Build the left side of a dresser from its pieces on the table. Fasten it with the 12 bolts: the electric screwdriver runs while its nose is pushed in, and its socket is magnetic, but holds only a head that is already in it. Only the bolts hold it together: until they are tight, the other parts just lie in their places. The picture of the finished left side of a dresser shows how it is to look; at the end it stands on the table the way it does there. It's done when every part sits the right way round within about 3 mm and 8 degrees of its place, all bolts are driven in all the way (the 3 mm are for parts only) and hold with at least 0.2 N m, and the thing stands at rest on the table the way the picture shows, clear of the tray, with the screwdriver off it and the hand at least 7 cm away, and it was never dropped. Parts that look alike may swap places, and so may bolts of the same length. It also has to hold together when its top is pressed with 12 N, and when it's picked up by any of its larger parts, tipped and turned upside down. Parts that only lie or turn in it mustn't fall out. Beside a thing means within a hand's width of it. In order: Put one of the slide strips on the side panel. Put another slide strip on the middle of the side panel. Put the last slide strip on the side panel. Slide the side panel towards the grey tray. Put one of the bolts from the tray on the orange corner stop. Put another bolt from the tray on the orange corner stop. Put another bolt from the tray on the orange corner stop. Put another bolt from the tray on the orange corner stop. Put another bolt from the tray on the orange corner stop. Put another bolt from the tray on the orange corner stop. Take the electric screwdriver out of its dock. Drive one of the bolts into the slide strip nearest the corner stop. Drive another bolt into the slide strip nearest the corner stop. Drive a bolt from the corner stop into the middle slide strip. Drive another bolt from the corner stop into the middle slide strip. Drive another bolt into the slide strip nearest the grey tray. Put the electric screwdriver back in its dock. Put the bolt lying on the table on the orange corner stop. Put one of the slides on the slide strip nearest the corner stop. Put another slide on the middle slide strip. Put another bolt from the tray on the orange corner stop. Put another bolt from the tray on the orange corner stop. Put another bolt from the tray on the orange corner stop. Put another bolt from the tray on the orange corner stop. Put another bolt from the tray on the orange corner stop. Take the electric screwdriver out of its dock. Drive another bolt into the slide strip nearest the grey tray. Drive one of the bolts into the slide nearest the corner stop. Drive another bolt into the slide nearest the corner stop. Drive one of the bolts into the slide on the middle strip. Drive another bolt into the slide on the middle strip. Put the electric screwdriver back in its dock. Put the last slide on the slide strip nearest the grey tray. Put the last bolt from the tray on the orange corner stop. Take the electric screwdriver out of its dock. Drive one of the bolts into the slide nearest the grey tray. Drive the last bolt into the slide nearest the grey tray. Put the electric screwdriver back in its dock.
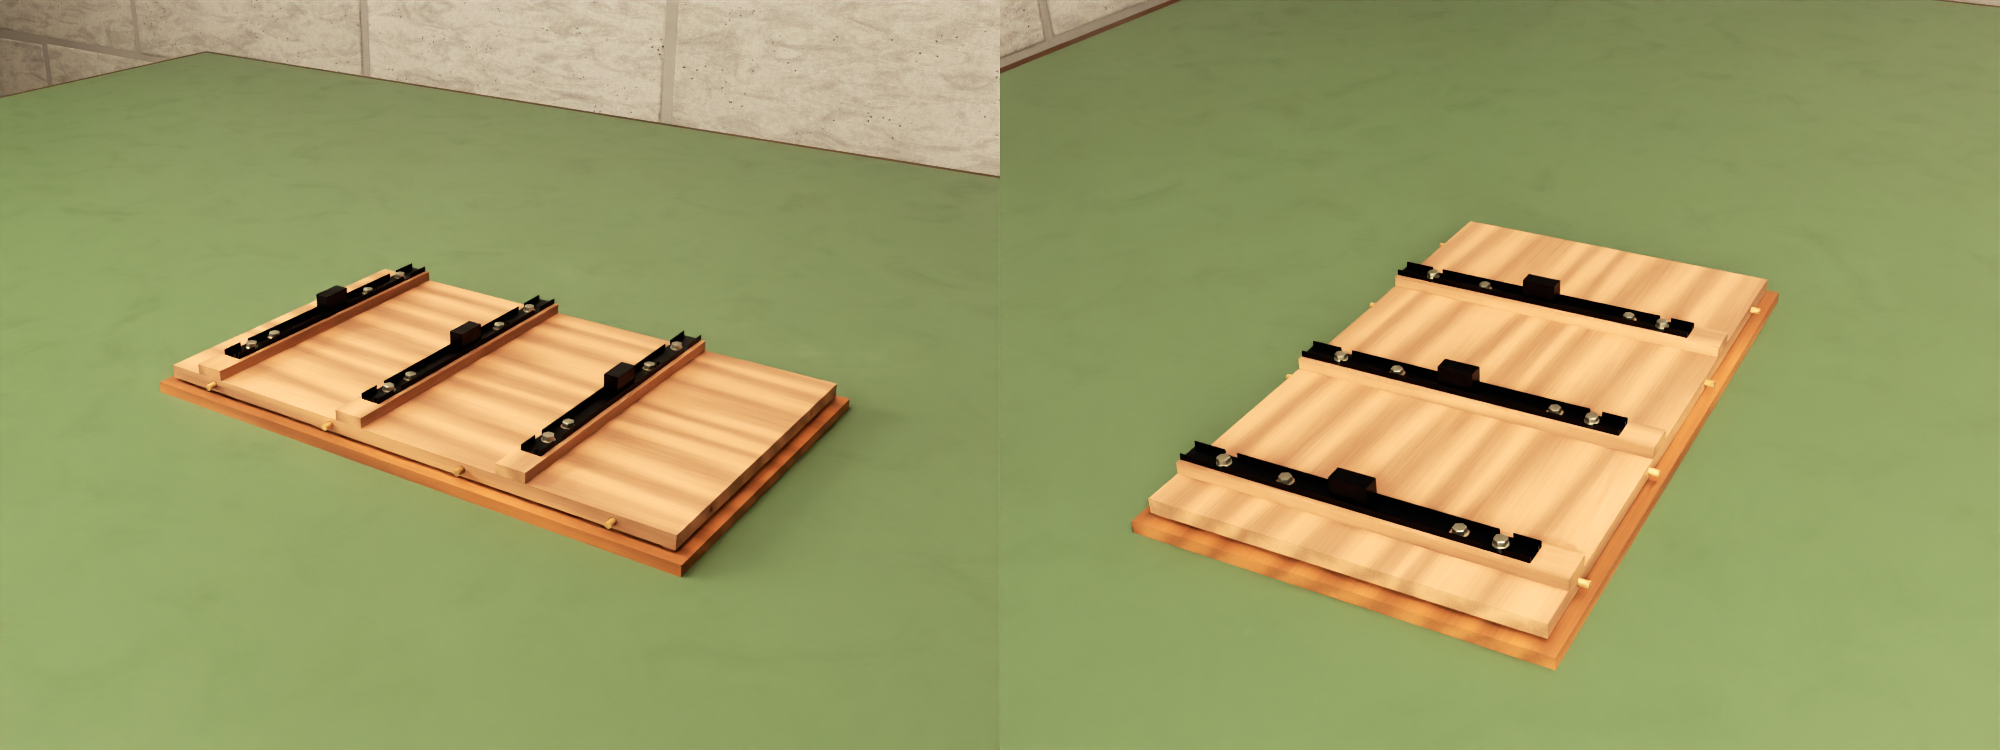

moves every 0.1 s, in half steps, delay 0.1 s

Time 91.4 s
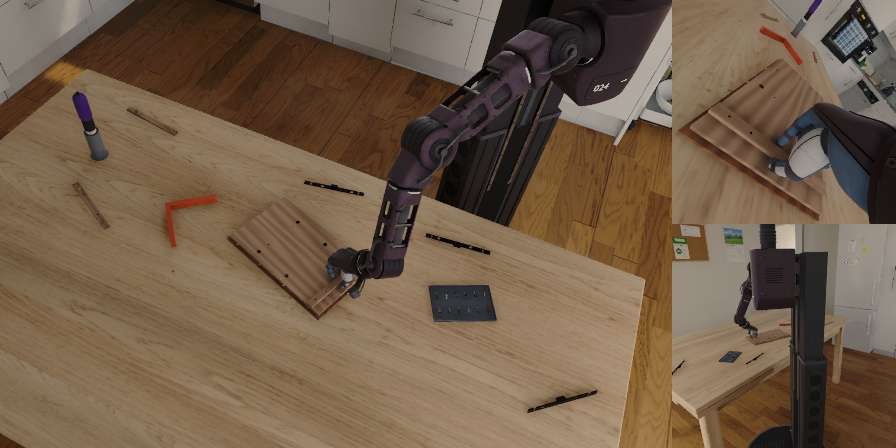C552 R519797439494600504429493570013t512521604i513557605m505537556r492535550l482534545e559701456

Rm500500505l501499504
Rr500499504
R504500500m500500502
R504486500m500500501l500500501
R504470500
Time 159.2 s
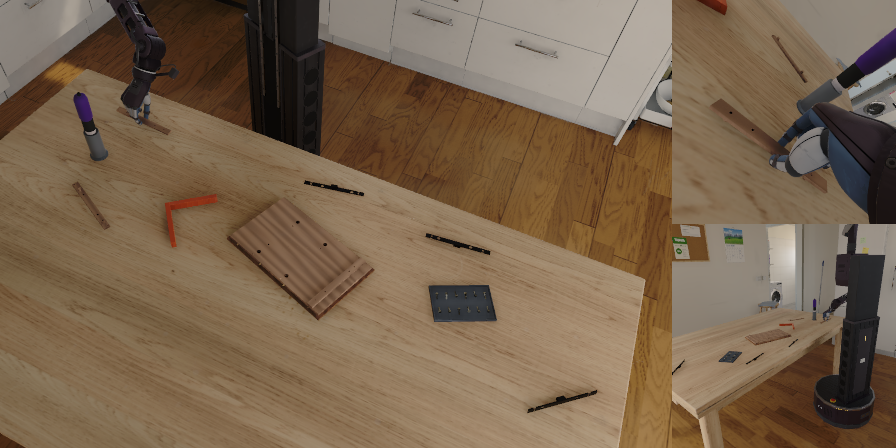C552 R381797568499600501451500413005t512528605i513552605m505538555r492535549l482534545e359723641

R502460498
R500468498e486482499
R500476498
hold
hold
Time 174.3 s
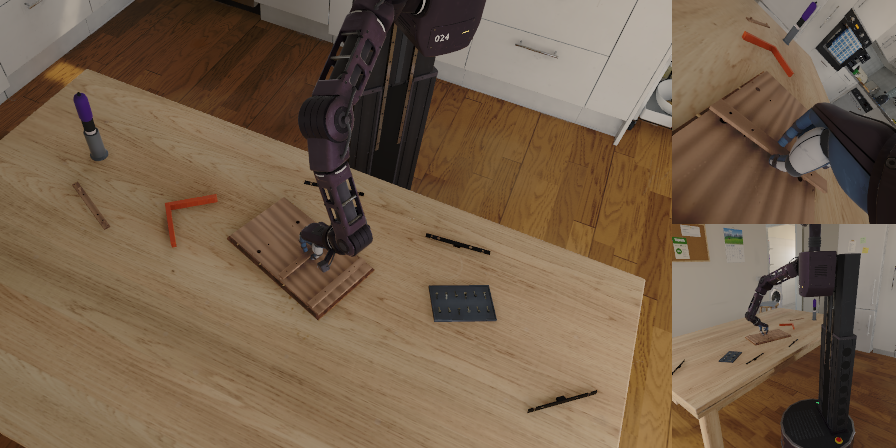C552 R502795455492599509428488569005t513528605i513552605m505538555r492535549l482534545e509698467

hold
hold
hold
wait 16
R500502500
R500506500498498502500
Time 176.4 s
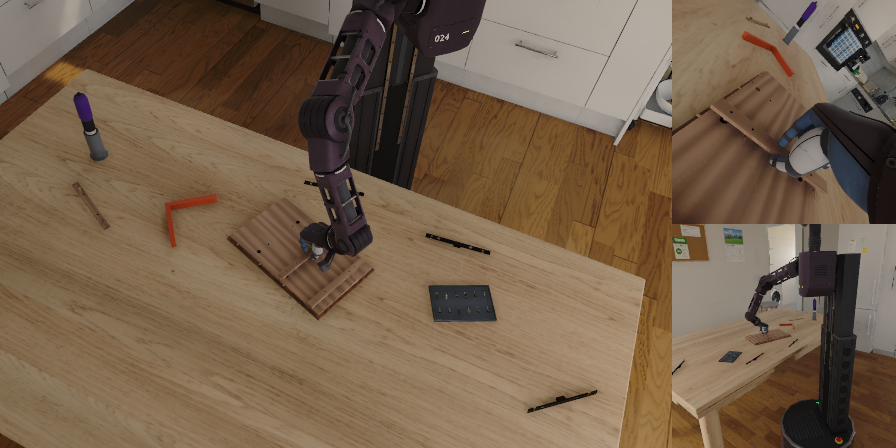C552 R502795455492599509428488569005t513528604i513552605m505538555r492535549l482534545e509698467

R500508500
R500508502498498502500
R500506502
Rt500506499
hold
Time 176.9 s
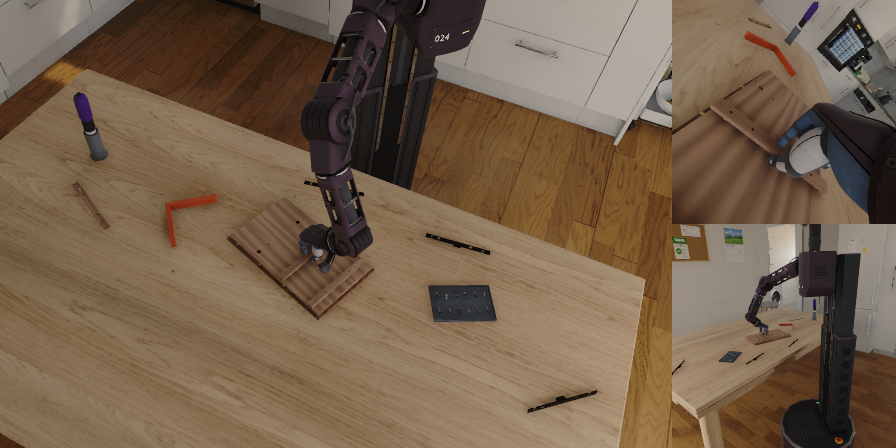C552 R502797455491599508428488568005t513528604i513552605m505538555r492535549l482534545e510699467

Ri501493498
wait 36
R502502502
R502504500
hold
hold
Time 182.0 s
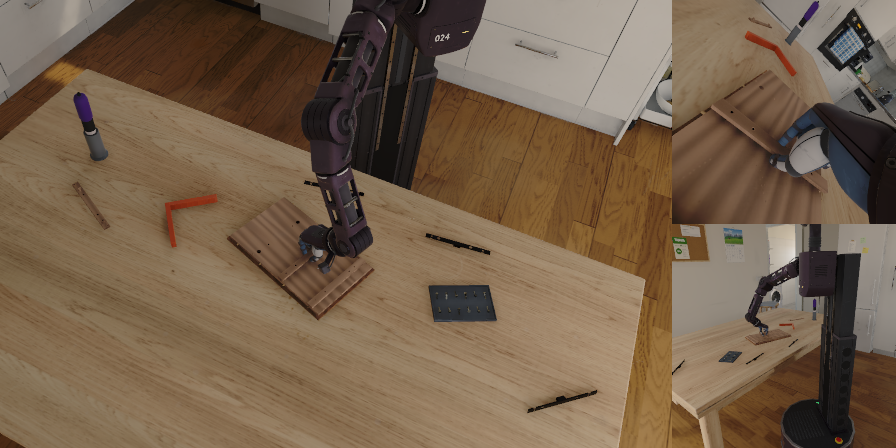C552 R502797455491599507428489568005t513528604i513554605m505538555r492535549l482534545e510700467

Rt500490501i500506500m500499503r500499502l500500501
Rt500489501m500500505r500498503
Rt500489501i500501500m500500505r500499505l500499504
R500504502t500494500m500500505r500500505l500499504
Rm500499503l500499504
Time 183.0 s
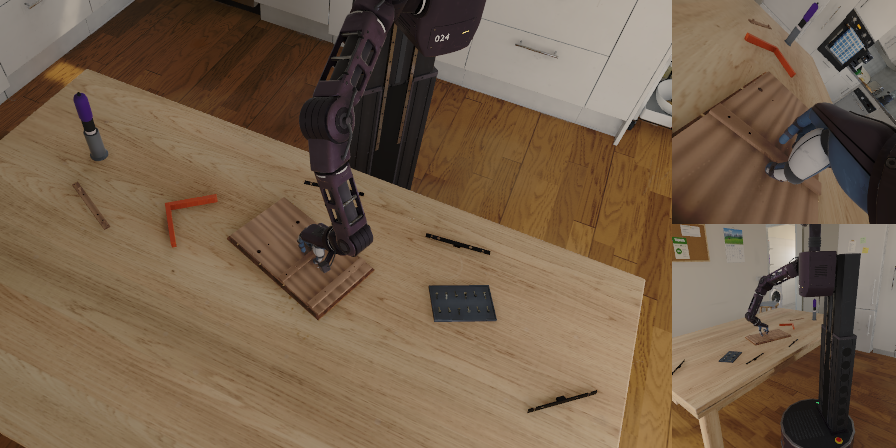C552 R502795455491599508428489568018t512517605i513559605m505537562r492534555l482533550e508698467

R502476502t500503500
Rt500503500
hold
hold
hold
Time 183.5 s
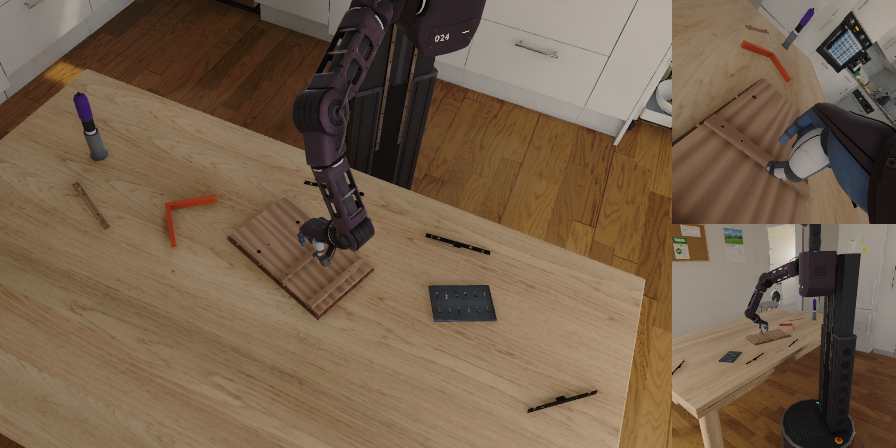C552 R502790455491599508428488568016t513520605i513559605m505537562r492534555l482533550e506694466

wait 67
B500499499
B497494494
R500498502 B493485487
B487475478
B483467470
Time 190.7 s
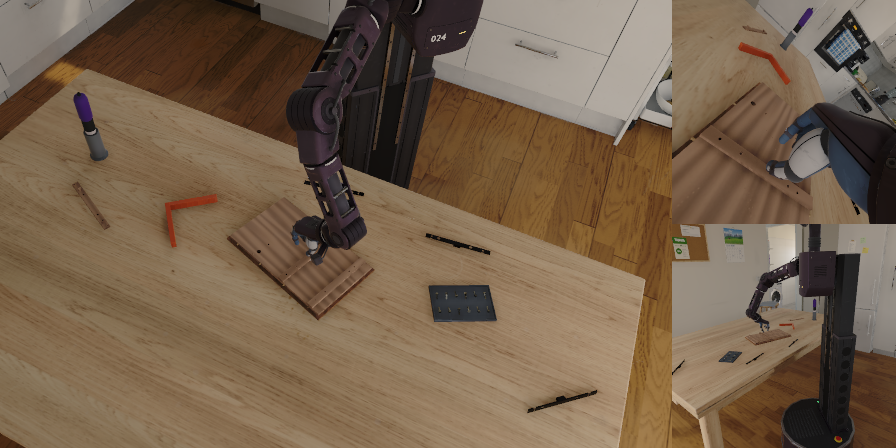C552 R496790456491599508429488570015t513520605i513559605m505537562r492534555l482533550e501694467

B478459462
B476452456
B473447452
B471444449
B469443447
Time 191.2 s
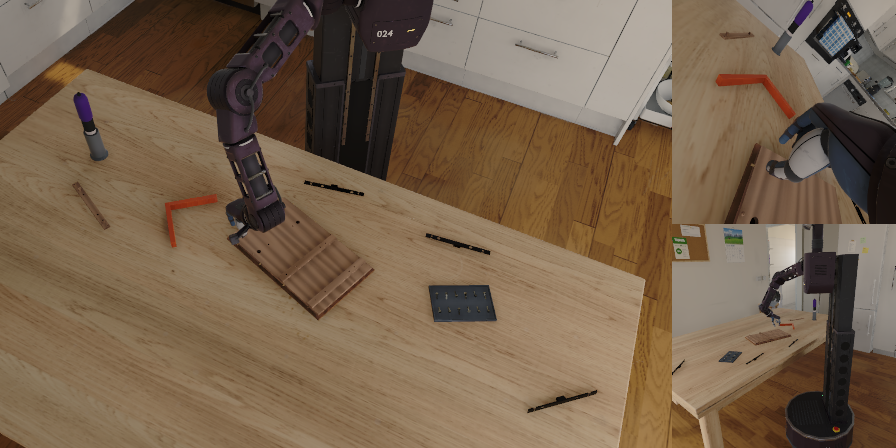C552 R453790470493599509441488580015t513520605i513559605m505537562r492534555l482533550e463694479

B469443446
B470444448
B473448452
B475453457
B478459462
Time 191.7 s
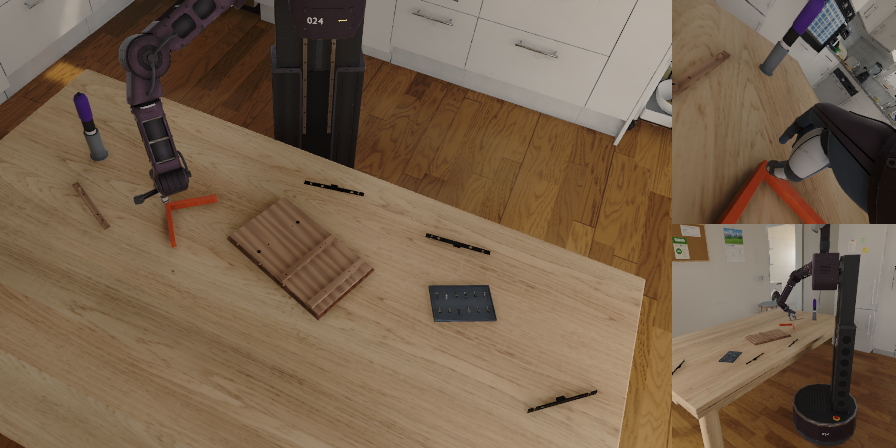C552 R408790493495599510455489589015t513520605i513559605m505537562r492534555l482533550e416694502

B483466469
B488475477
B492484486
hold
hold
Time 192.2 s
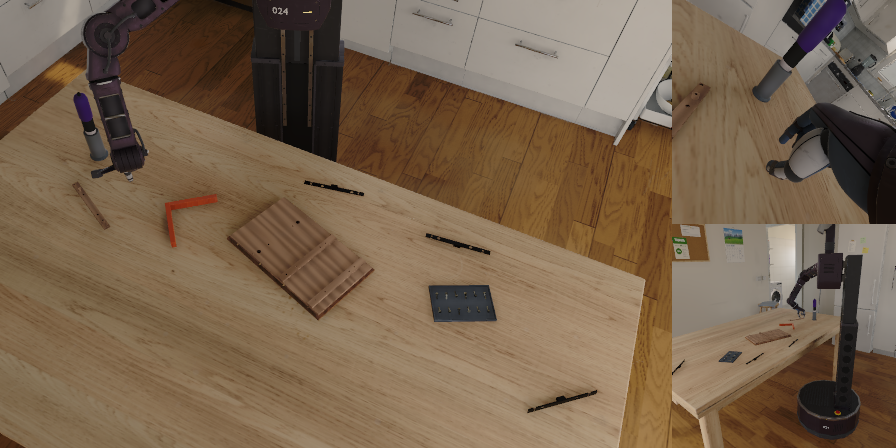C552 R383790511496599510464489593015t513520605i513559605m505537562r492534555l482533550e392693519

hold
hold
hold
hold
hold
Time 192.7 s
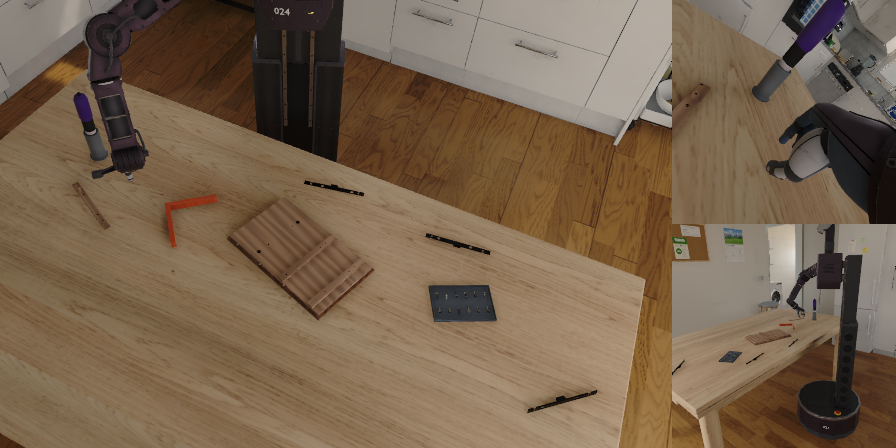C552 R384790511496599511464489593015t513520605i513559605m505537562r492534555l482533550e392694519

hold
hold
hold
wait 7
R500496500496506502500
R498492500492516501500
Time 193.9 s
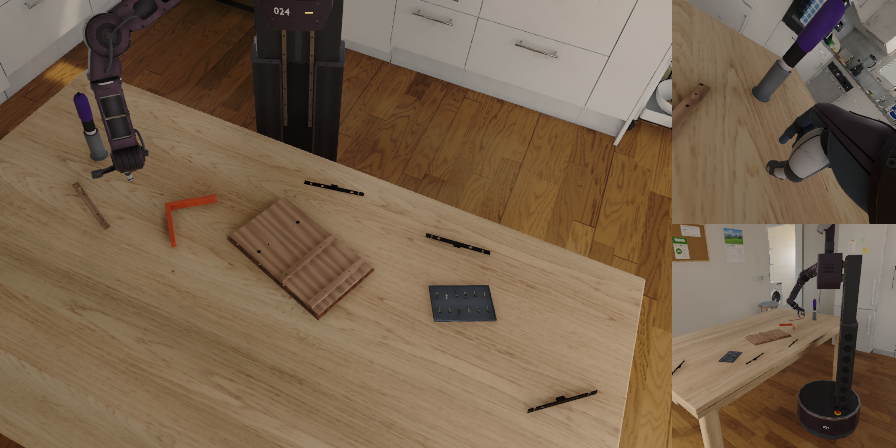C552 R384790511495599511464488593015t513520605i513559605m505537562r492534555l482533550e392694519

R496490498486530503500
R494494498480544502500
R492496497476552504500
R492498495474558504500
R492498495474560504500
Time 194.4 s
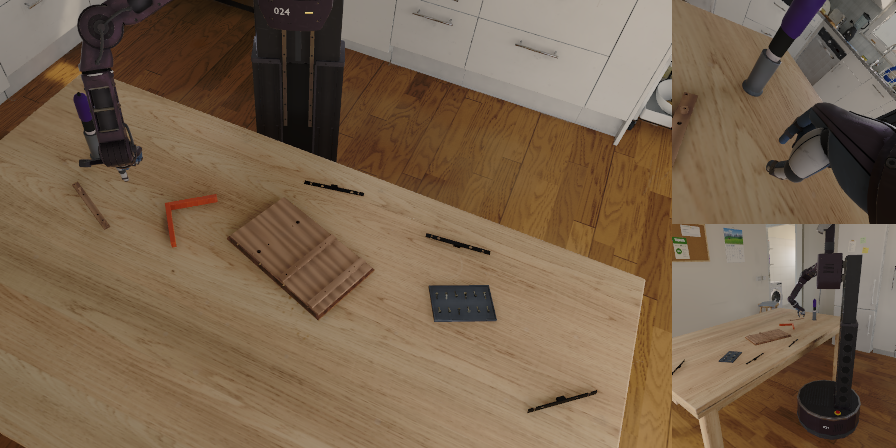C552 R382789510494600499490500600015t513520605i513559605m505537562r492534555l482533550e388691524

R492498495476562502500
R492498495478560502500
R492498495478560502500
R490498495480562502500
R492498493480562500500
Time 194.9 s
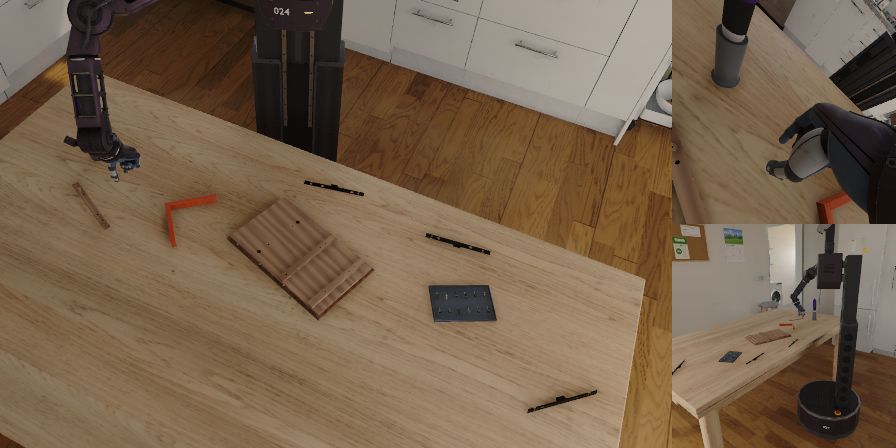C552 R380789508487598484539520590015t513520605i513559605m505537562r492534555l482533550e382689532

R492498493482560499500
R492500493482562499500
R490500493482562499500
R490500493484562499500
R491498491486564499500
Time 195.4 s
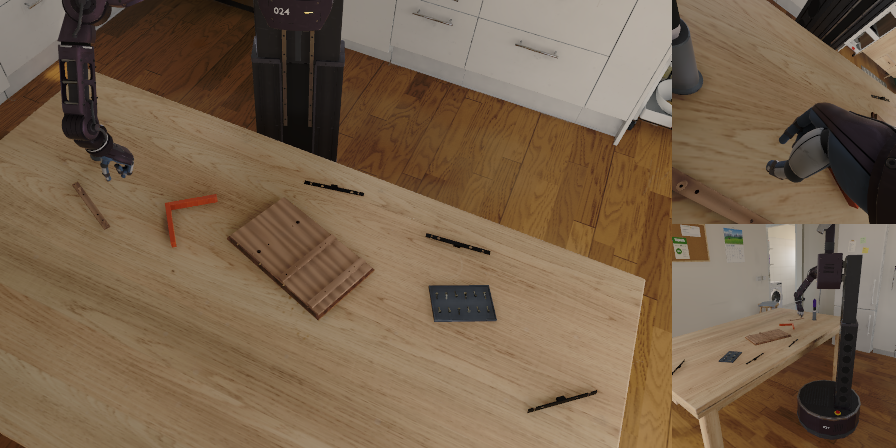C552 R377789506477595479578531554015t513520605i513559605m505537562r492534555l482533550e379688540

R493498489486564499500
R493498489486564497500
R491498491488564495500
R491496491488564495500
R491496491490562495500
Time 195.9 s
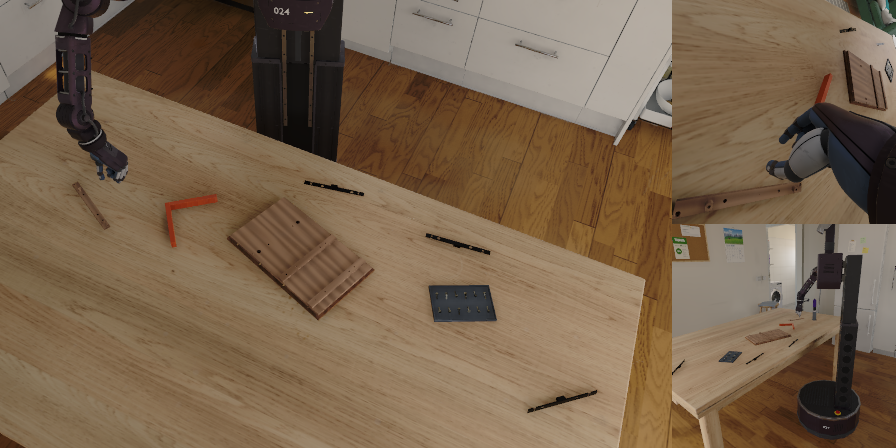C552 R374789504468593484594533502015t513520605i513559605m505537562r492534555l482533550e376687546

R491496491490562495500
R491498489490562493500
R491498489490564493500
R491498489490564493500
R491496489490564493500
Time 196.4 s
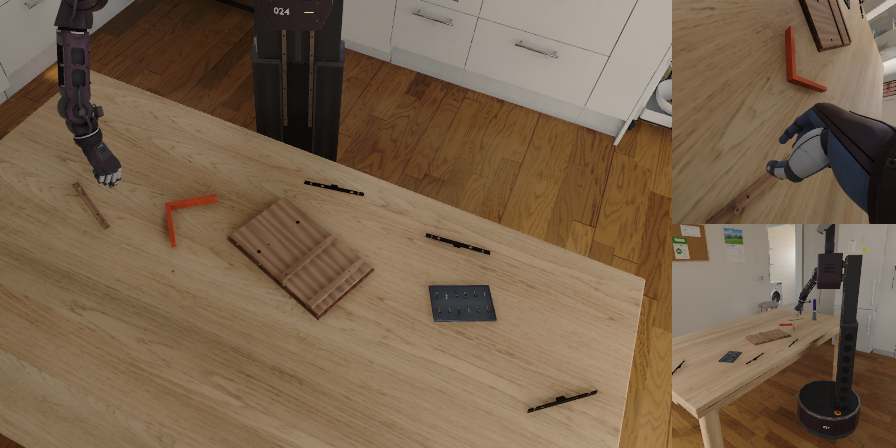C552 R372789502467594494583526451015t513520605i513559605m505537562r492534555l482533550e375686550

R491496489493564491500
R489496489493564491500
R489496489493562491500
R489498489491562491500
R489498489491564491500
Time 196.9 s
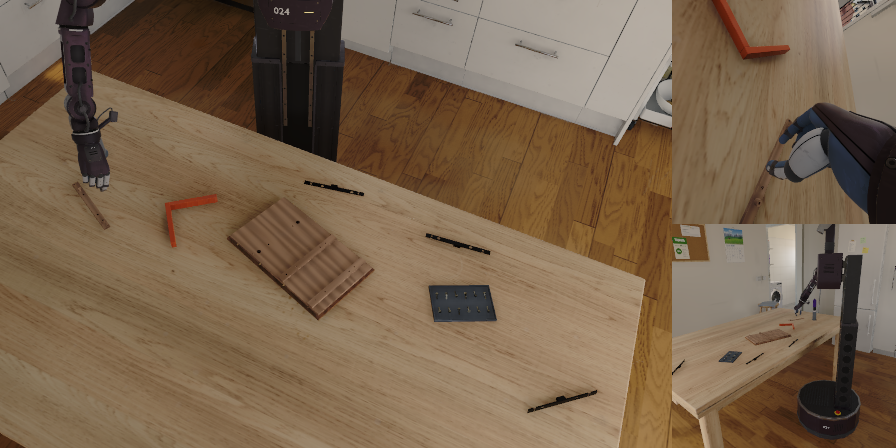C552 R369788500473596505547517414015t513520605i513559605m505537562r492534555l482533550e375686551

R489498489493564491500
R491496489493562489500
R489494489491562491500
R489496491491564491500
R488498493491564491500
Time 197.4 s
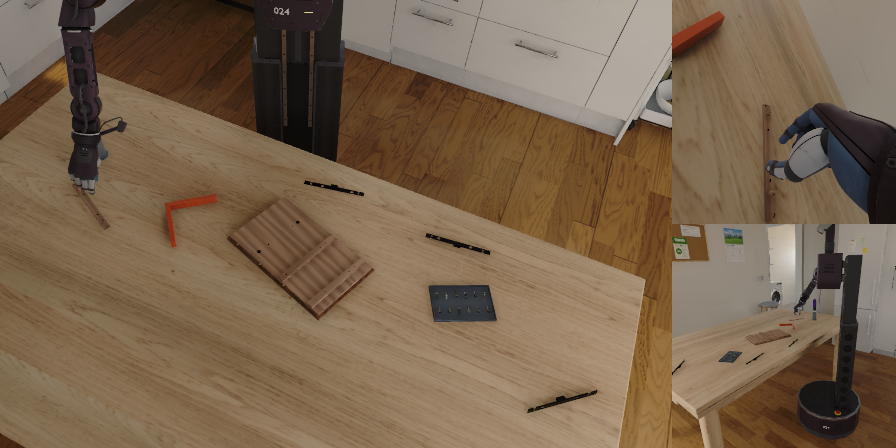C552 R366788497485598509497509400015t513520605i513559605m505537562r492534555l482533550e375686551

R489498491491564491500
R487498491490562493500
R489496491490560495500
R491498491490556495500
R492500493492550497500
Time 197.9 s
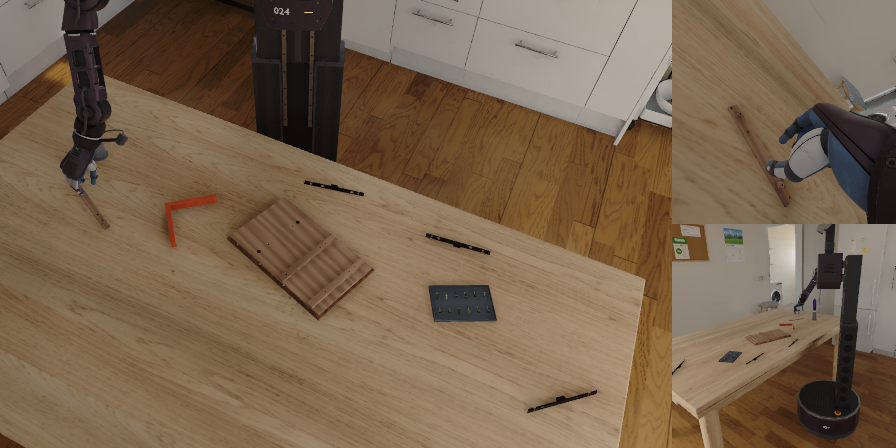C552 R363788495496600506447503415015t513520605i513559605m505537562r492534555l482533550e375688550

R492510493492542497500
R494526498494530500500
R498534498498518500500
R500534500
R502522500500502500500
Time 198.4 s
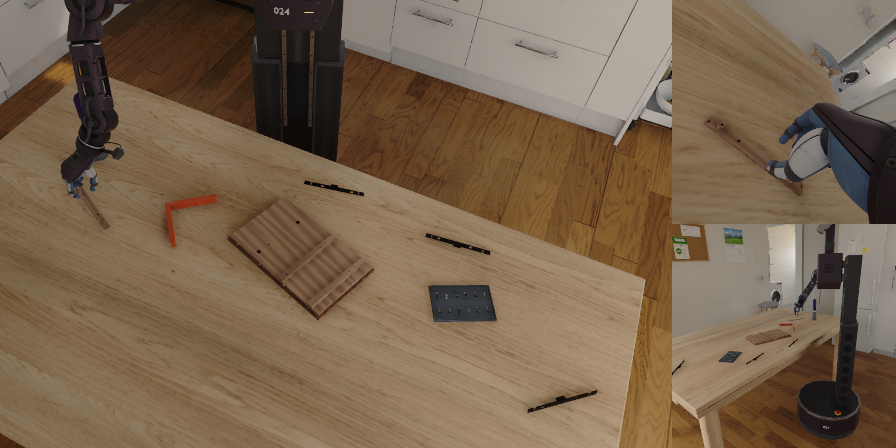C552 R361792493500600501424500436015t513520605i513559605m505537562r492534555l482533550e377692547

hold
hold
hold
hold
R502500500
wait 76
R502502500
R502514498
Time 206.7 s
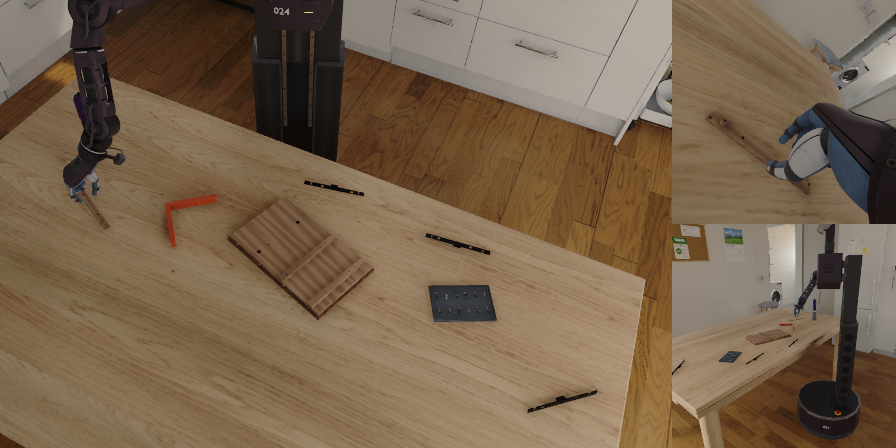C552 R361795493500600501423501436015t513520605i513559605m505537562r492534555l482533550e378695546

R502524498
R504526498
R504522498
R504518498
R502512498
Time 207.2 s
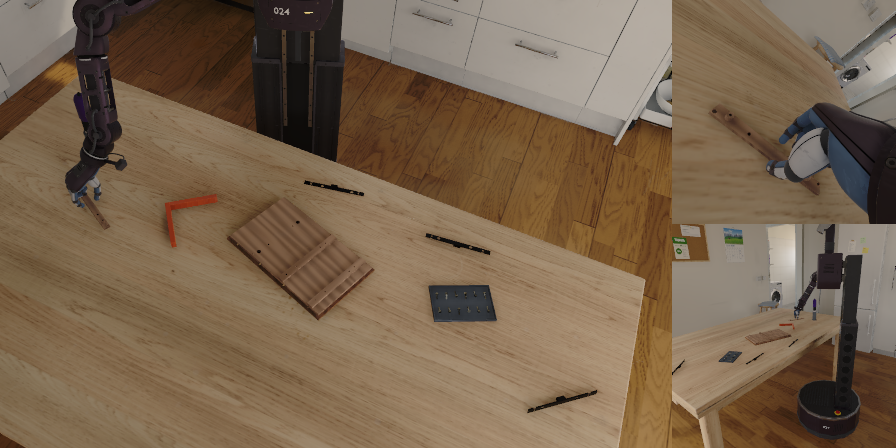C552 R361800493500600501423501436015t513520605i513559605m505537562r492534555l482533550e381699544

hold
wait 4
Ri499500500
Rt500505500i500495500
hold
R502500502t500505500
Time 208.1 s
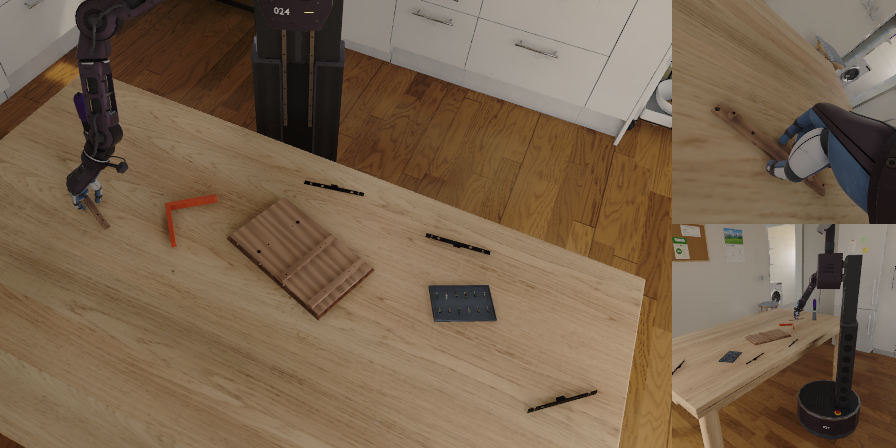C552 R361801493500600501423500436015t513520605i513559605m505537562r492534555l482533550e381700543

Rt500504500i500494500
Rt500502499i500497499
Rt500503499i500495499m500500499r500500499l500500499
Rt500503499i501495499m500500498r500500498
Rl500501498
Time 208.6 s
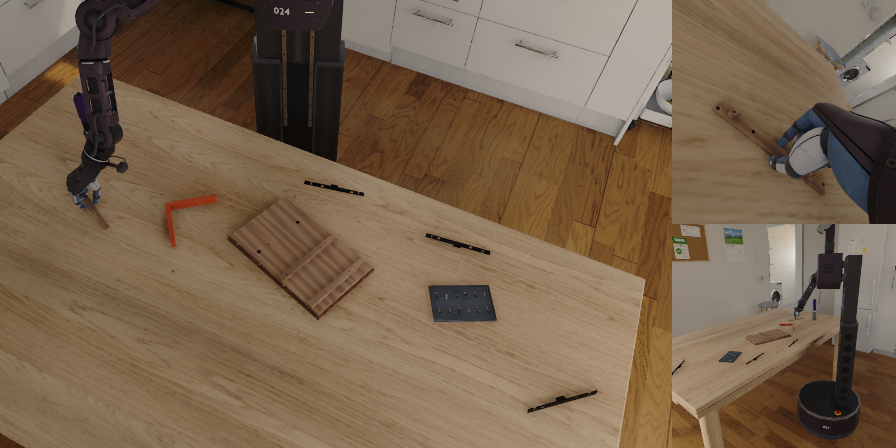C552 R361801493500600501423500436006t513526604i513554605m505537562r492534555l482533550e381700543

Rm500500498
Rr500500499
hold
R508500505500498500500
R515500511
R527500520500496500500
R536500527500494500500
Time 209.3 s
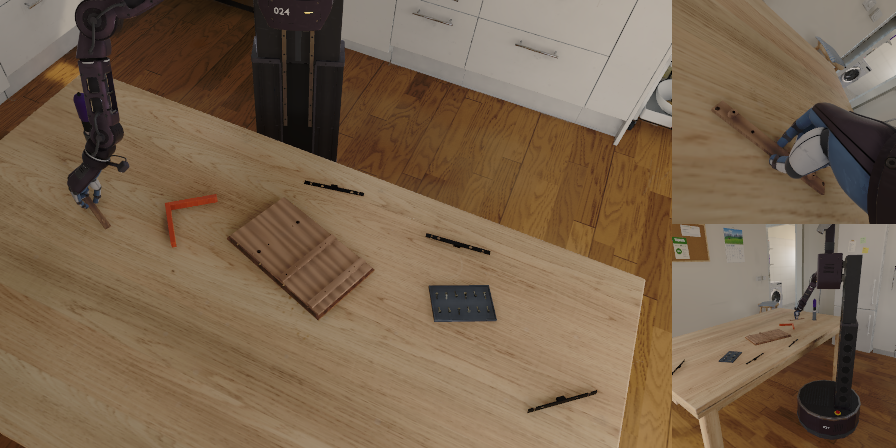C552 R362801494500600501423500436005t513527604i513553606m505537560r492534553l482534548e381700544

R544500531500494500500
R547500536500494500500
R549500538500492500500
R549500540500492500500
R549500540500492500500
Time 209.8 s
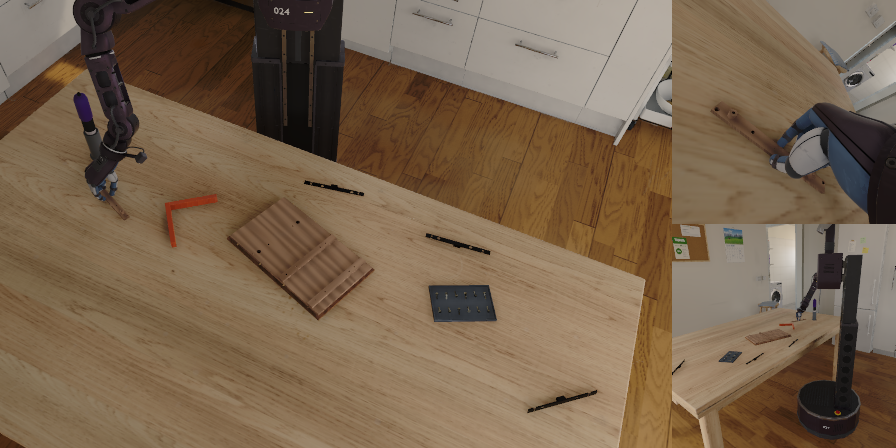C552 R372801501499600501427500432005t513528604i513553606m505537559r492534553l482534548e379699548

R549500538500494500500
R549500538500492500500
R549502538500492500500
R549502538500492500500
R549502540502494498500
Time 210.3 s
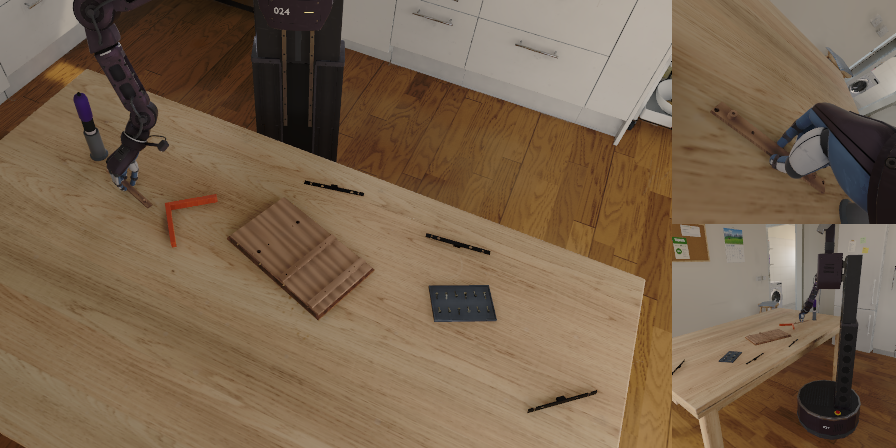C552 R383801510499600501431500427004t512528604i513553606m505537559r492534553l482534548e378699552

R549500538502494498500e502506502
R549500538500494500500
R546500534500494500500
R542502531500494500500
R536500525500494500500
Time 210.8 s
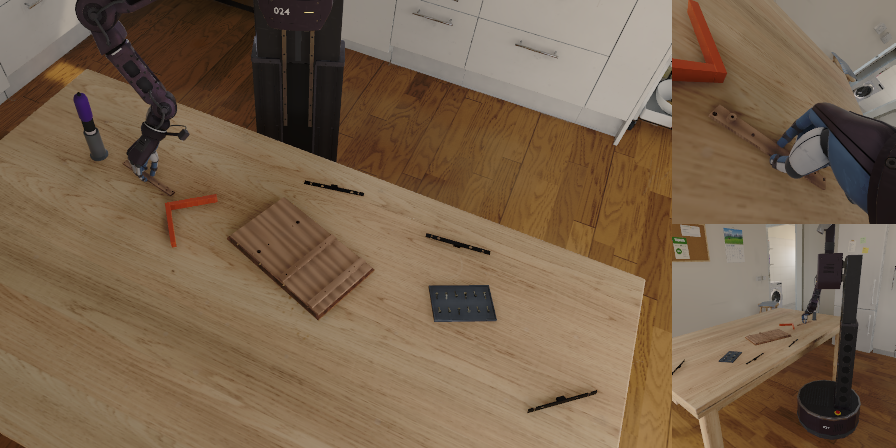C552 R395801519499600501435500424004t512528604i513553606m505537559r492534553l482534548e379700553

R532500523
R525500518500496500500
R521500516
R515500509
hold
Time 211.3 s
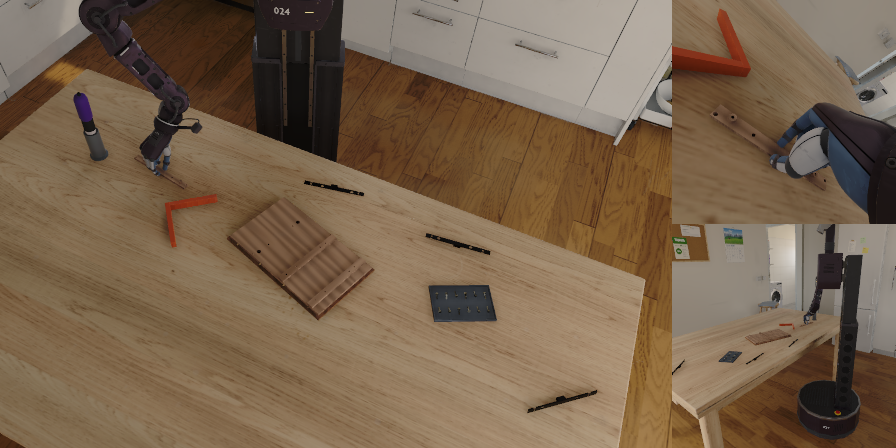C552 R401801524499600501438500422004t512528604i513553606m505537559r492534553l482534548e379702554

hold
hold
hold
hold
hold
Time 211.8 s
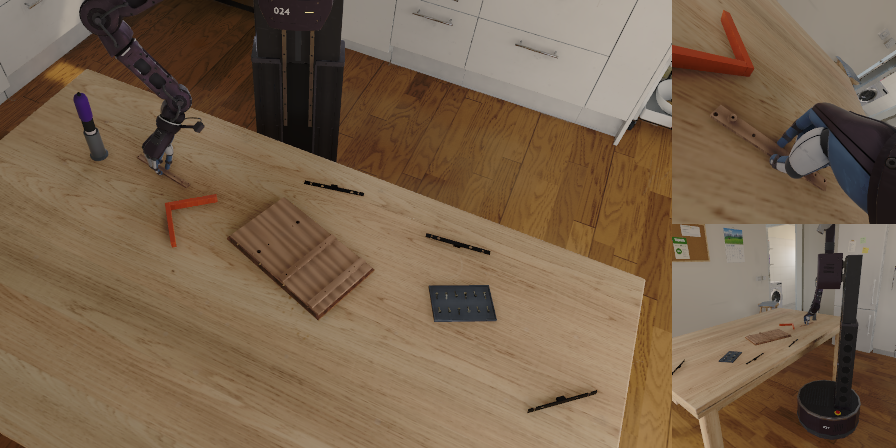C552 R402801525499600501438500422004t512528604i513552606m505537559r492534553l482534548e380703554

Ri500499500
Rt500499500i500501500
Rt500497500i500503500
Rt500495500i500505500
Rt500495500
Ri500504500m500500501r500500501l500500501
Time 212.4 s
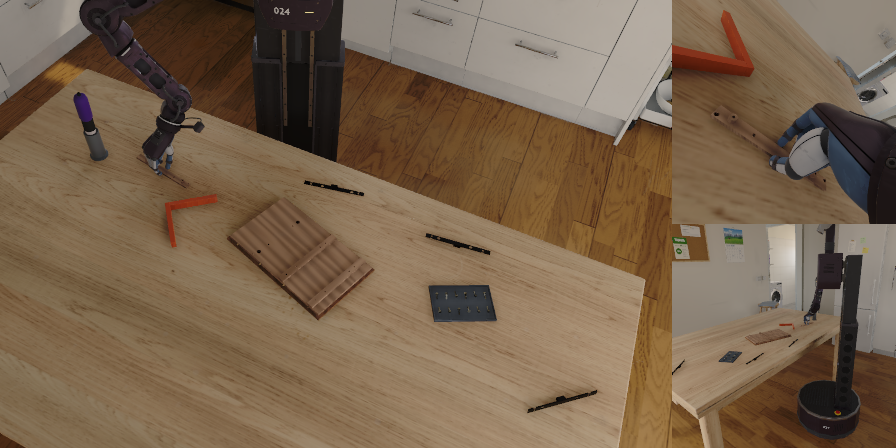C552 R402801525499600501438500422008t512525604i513555606m505537559r492534553l482534548e380703554

Rt500497501m500500502r500500502
Rl500499502
Rm500500502
Rr500500501
R502488500t501499500
R502472500
R500462500
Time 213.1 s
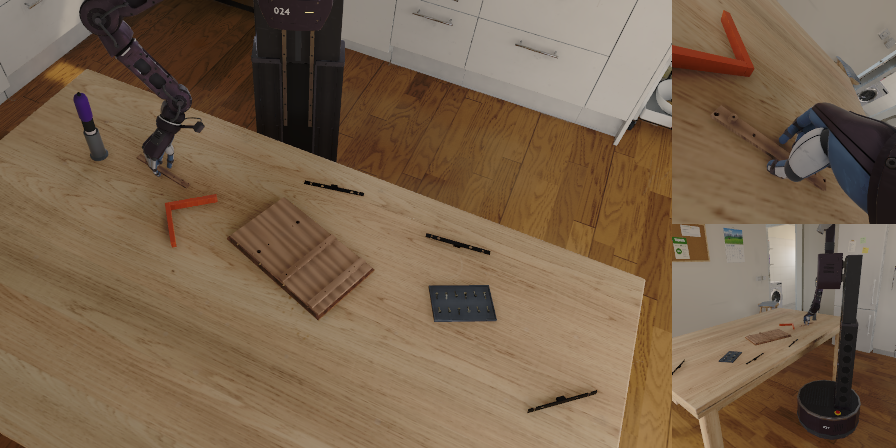C552 R403801525499600501438500422015t512521605i513559606m505537562r492534555l482533550e379703554

R502464500
R502476500
hold
R500498500
hold
